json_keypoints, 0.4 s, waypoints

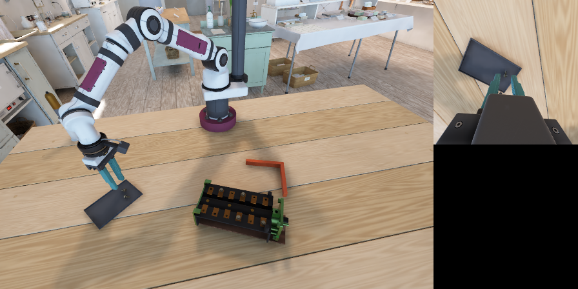R 322 -380 53, 0 0 -100, -92 39 0, 24. Camera 762 -117 539, -74 10 -66, 17 98 -4
{"arm": {"points": [322.4, -380.7, 173.2, 342.3, -388.9, 53.1, 301.5, -371.9, 53.3]}}

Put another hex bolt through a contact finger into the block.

{"arm": {"points": [325.7, -372.2, 136.6, 346.2, -380.9, 16.6, 305.3, -364.1, 16.5]}}
